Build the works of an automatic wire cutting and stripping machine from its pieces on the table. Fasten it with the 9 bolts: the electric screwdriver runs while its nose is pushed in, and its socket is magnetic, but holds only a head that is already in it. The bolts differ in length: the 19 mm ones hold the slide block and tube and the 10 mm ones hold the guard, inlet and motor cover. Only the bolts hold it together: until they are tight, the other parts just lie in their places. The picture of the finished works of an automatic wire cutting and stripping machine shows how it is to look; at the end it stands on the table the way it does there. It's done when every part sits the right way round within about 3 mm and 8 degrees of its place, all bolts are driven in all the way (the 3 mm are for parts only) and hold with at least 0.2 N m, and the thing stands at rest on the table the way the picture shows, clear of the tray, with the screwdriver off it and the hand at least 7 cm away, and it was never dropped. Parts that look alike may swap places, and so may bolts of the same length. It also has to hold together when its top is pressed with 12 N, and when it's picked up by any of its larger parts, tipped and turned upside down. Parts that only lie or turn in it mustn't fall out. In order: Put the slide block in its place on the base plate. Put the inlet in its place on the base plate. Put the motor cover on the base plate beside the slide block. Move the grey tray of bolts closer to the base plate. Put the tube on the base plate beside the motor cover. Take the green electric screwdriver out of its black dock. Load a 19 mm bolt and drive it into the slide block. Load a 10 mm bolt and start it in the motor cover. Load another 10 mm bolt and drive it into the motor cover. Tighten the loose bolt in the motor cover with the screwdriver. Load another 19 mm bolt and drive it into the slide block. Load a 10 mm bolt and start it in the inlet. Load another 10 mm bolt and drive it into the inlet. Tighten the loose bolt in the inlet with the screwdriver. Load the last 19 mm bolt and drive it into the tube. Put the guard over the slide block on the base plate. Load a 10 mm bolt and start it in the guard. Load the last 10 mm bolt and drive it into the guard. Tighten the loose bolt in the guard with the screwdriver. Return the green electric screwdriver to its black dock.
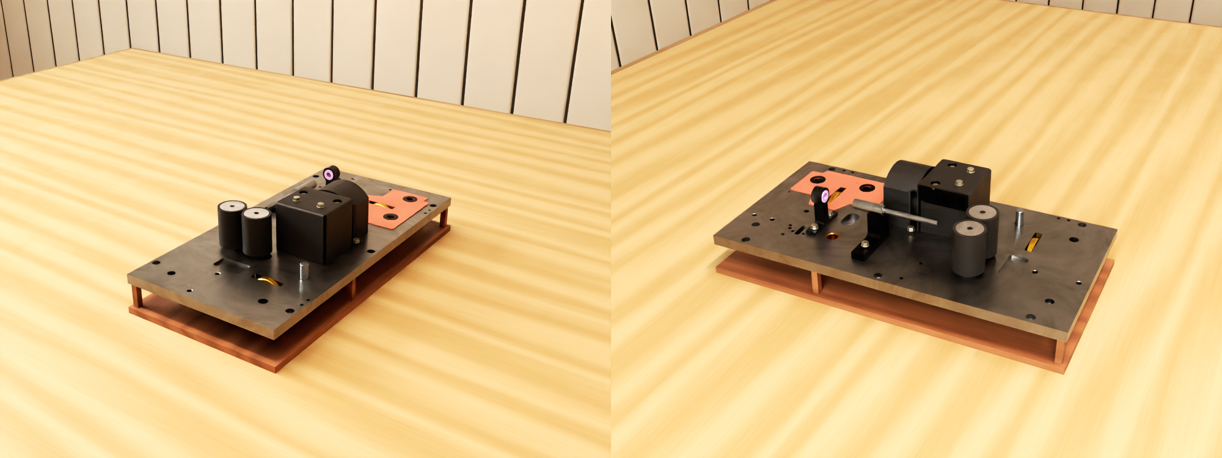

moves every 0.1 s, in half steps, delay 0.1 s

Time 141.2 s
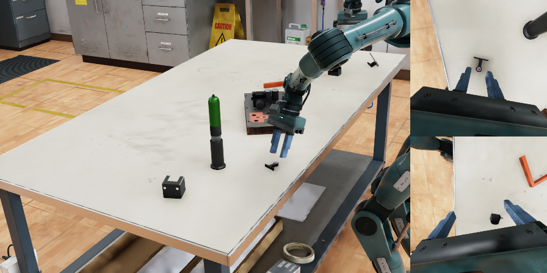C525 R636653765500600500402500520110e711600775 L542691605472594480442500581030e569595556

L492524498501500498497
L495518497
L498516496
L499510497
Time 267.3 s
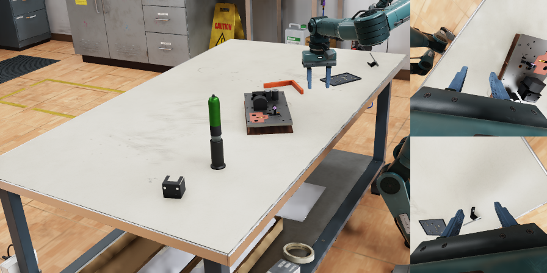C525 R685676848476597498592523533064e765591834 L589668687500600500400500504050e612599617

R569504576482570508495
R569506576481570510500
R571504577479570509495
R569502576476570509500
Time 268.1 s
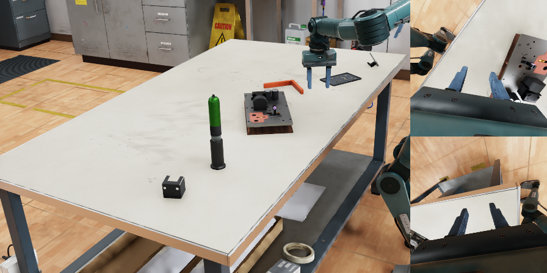C525 R715678880461592497565525429042e772587830 L589668687500600500400500504050e612599617

R561516567470566508500
R556514564468564507500
R546512556471560506500
R536514546476548505500
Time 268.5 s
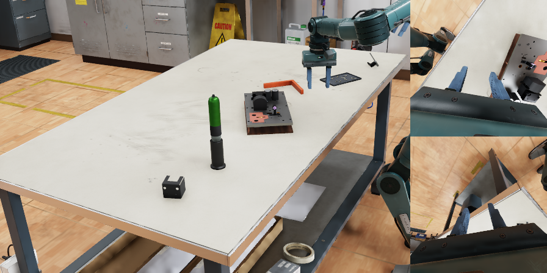C525 R726681894454589496522508403042e765593834 L589668687500600500400500504050e612599617

R528516532484532504503
R516512521492518502500
R507506508498506499496
hold
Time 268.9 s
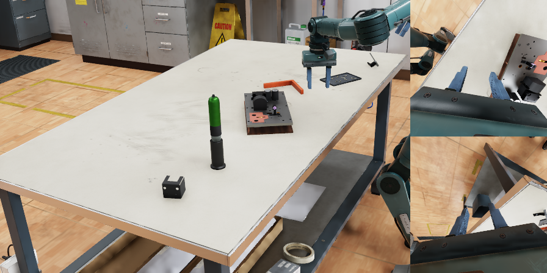C525 R730683899452588497507500400042e760598836 L589668687500600500400500504050e612599617

hold
hold
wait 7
B500502500
B500506500
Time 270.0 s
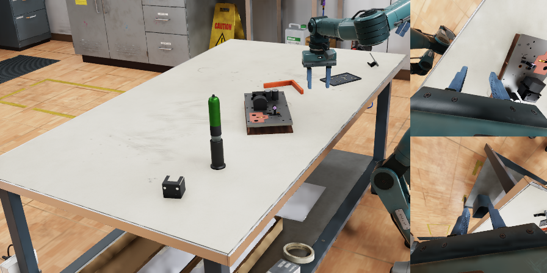C525 R730683899452588497507500400041e760598835 L589668687500600500400500504050e612599617

B500510500
R498498499 B500513500
B500516499
B500520499
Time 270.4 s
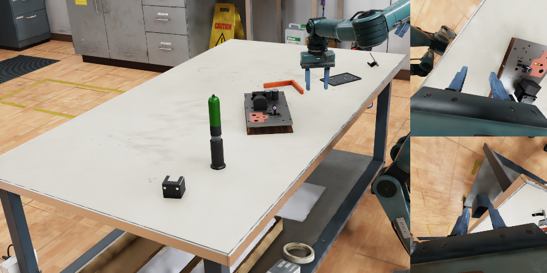C525 R727683893452588497507500400041e757598831 L586668682500600500400500504050e609599612

B500523499
B500526500
B501529499
B501531499
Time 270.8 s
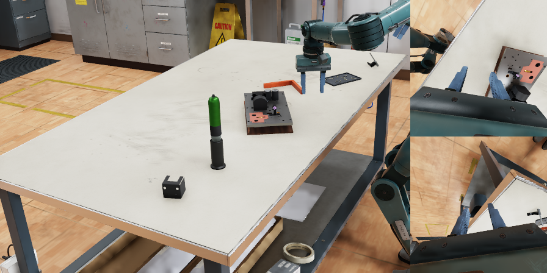C525 R722683885452588497507500400041e751598821 L580668673500600500400500504050e603599603

B500533499
B500535499
B500536499
B500537499
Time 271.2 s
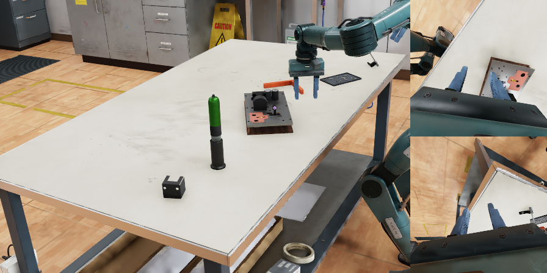C525 R714683872452588497506500400041e744598808 L572668661500600500400500504050e594599591

B500538499
B501539499
B501538499
B500538499
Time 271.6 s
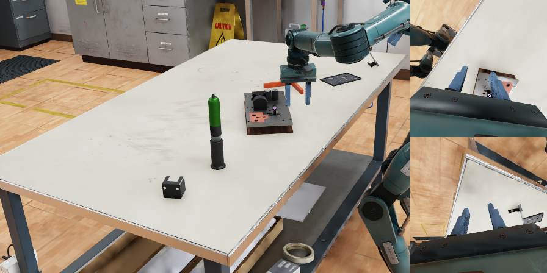C525 R705683856452588497506500400041e735598794 L562668646500600500400500505050e585599577

B500538499
B500537499
B500535499
B500532499
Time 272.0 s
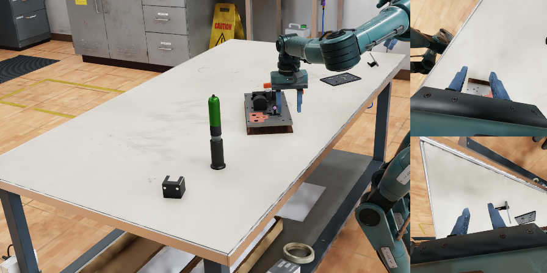C525 R698683844452588498506500400041e727598780 L554668634500600500400500505050e576599563

B501530499
B501528500
B500526500
B500523499
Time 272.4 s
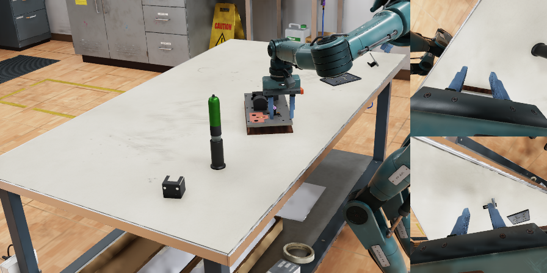C525 R691683833452588498505500400041e720598770 L547668624500600500400500505050e569599553

B500520499
B500517500
B500513500
B500509500
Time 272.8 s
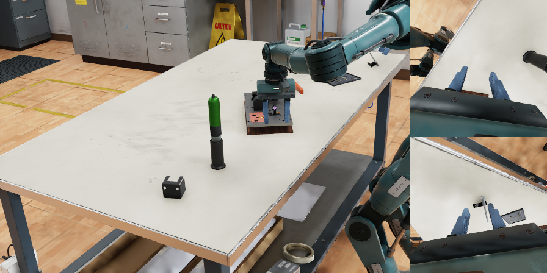C525 R687683826452588498505500400041e716598763 L543668617500600500400500505050e565599547

B500506500
hold
hold
hold
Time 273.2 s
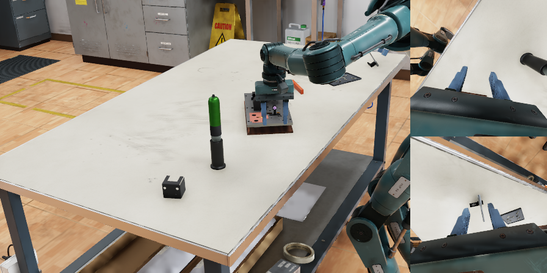C525 R686683825452588498505500400041e716598762 L543668616500600500400500505050e564599546

hold
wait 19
R500500500500500500496
R494508499
R486522497500500500494
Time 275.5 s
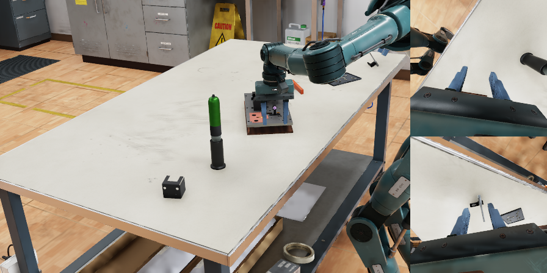C525 R686684825452588498505500400037e715598762 L543668616500600500400500505050e564599546

R479534497500498500500
R477540496500498500496
R479536497
R483524497500500500497
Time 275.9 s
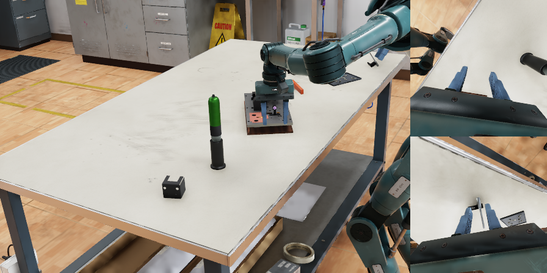C525 R682691825452588497506500400030e711603763 L543668616500600500400500505050e564599546

R489516499
R491514499
R494510499
hold
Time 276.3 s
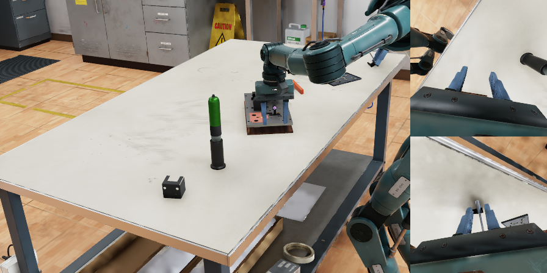C525 R679695824452588497506500400027e708606763 L543668616500600500400500505050e564599546

hold
R500500500500500500473
hold
hold
hold
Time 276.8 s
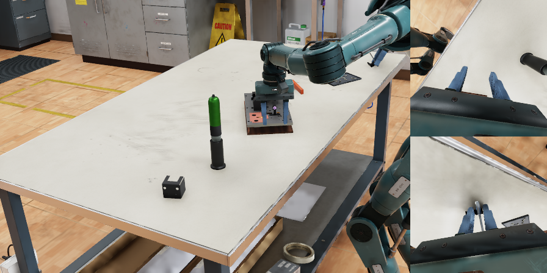C525 R679695824452588497506500400015e708606763 L543668616500600500400500505050e564599546

hold
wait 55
R500498500
R501482498
R500462496500498500500
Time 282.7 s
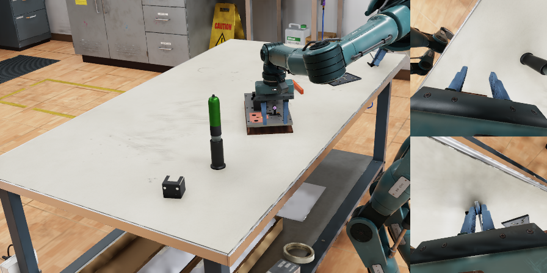C525 R679692824452588497506500400014e710604763 L543668616500600500400500505050e564599546

R495450493503492499500
R486454488505484499500
R471464474512466500500
R458474457521446500500
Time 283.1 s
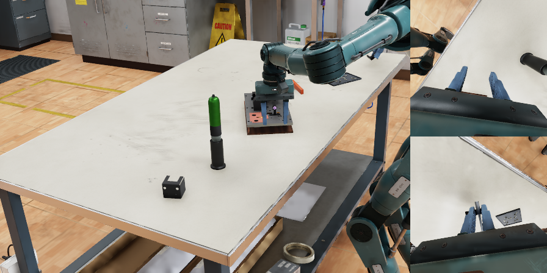C525 R676684821454588495520505402014e717596762 L543668616500600500400500505050e564599546

R446478446526434499500
R439480437526430499500
R436480431523428500500
R431480428524428502500
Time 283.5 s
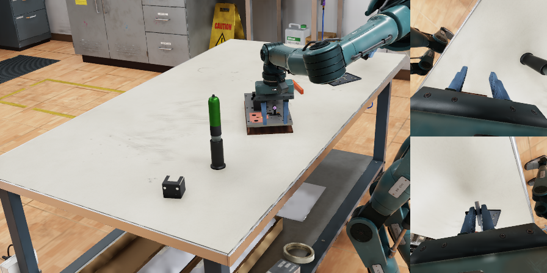C525 R664680807459590489566521428014e722591759 L543668616500600500400500505050e564599546

R428486429523428504500
R428490429520428505500
R426490428519428504500
R425488425518430505500
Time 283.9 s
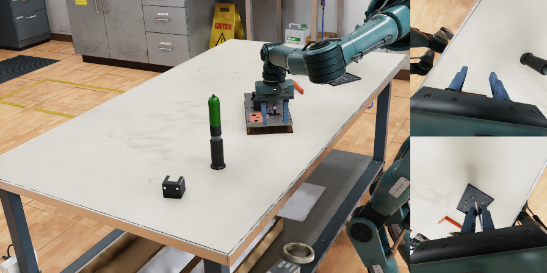C525 R648677792464592483592532477014e720592760 L543668616500600500400500505050e564599546

R422488423517430507500
R419492424516430509500
R418496426516432509500e452514519
R421496425515432511500
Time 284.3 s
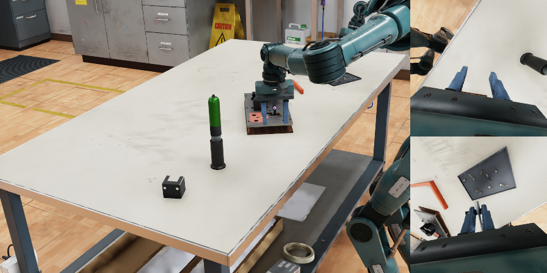C525 R631675775469592477588537531014e712595763 L543668616500600500400500505050e564599546

R426494421515432511500
R429492418512432511500
R427492419511432513500e434516515
R423494421511432513500
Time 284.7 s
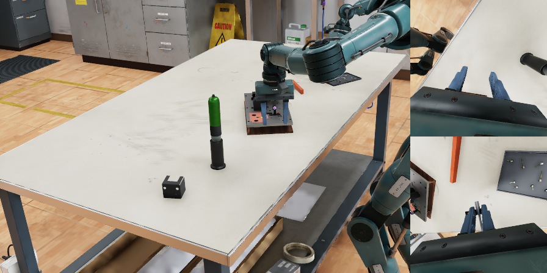C525 R613674756475592471551538577014e700599767 L543668616500600500400500505050e564599546

R421494425510432515500
R421496425507432516500
R421498425507434516500
R422498423509432517500
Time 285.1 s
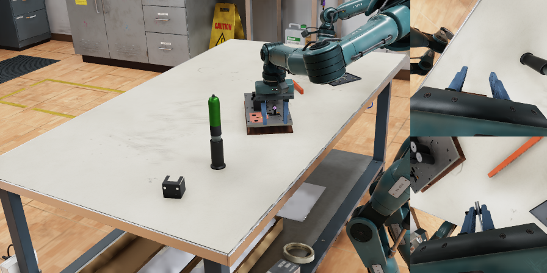C525 R596673739481592466501535594014e681603767 L543668616500600500400500505050e564599546

R425500422508432518500
R426500423505432519500
R426500423502432520500
R425498425501430522500
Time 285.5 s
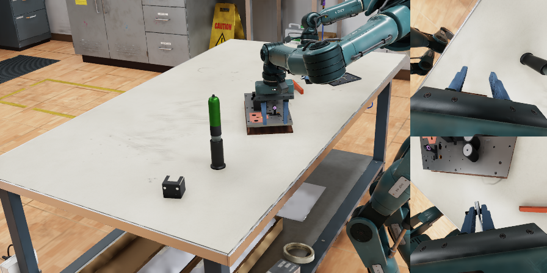C525 R579673722488591461449528581014e660608762 L543668616500600500400500505050e564599546

R424498427502430524500e407508456
R423496429501430526500
R425500430501428526500
R431506428499428525500
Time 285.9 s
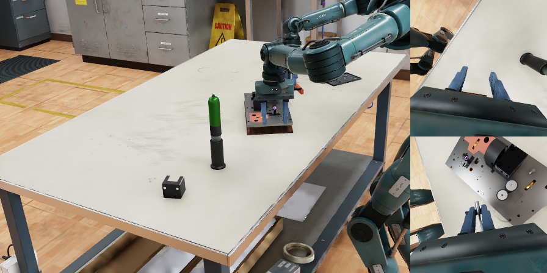C525 R565673708493590457414517548014e640610751 L543668616500600500400500505050e564599546

R437510434497434526500
R443514442498440524500
R457518459499458518500
R470518471499476511500
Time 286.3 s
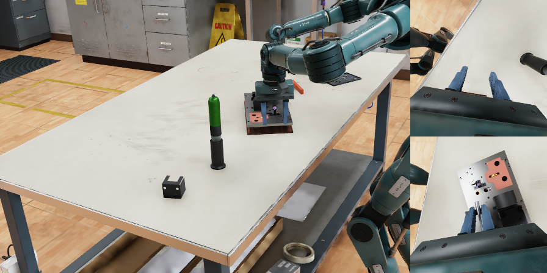C525 R552677695499588453400501506014e626613735 L543668616500600500400500505050e564599546

R485512487499490506500
hold
hold
hold
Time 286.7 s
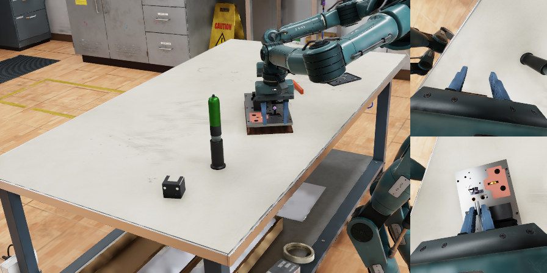C525 R550678694498588452400499503014e624614733 L543668616500600500400500505050e564599546

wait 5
R500500500500498500500
hold
hold
hold
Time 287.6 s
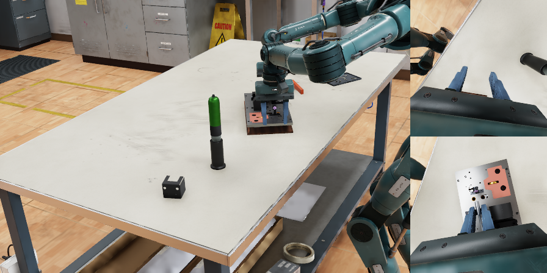C525 R550678694498588452400500502014e624614732 L543668616500600500400500505050e564599546

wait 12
R500508500
R499518502499500497500
R499522502
R499520502
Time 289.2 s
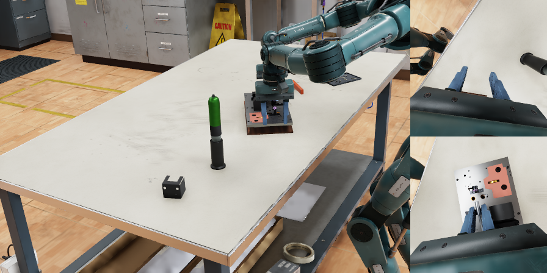C525 R550681694500588452400501502014e623615730 L543668616500600500400500505050e564599546

R500516500
R500512500
R500510500
R502510501
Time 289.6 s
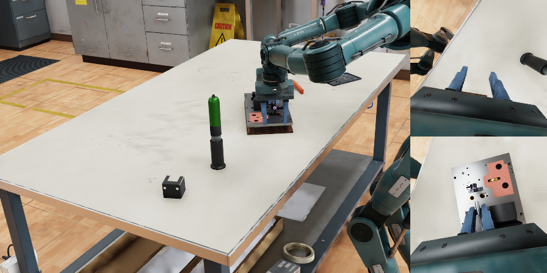C525 R550683694499588452400501502014e623616729 L543668616500600500400500505050e564599546

R502510501
hold
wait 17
R502510501501500498515
R502510501501500498505
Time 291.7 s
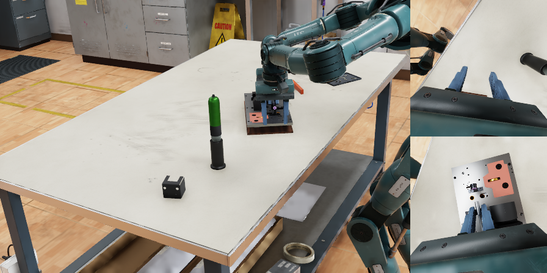C525 R550683694499588452400501502016e623616729 L543668616500600500400500505050e564599546

hold
hold
hold
hold
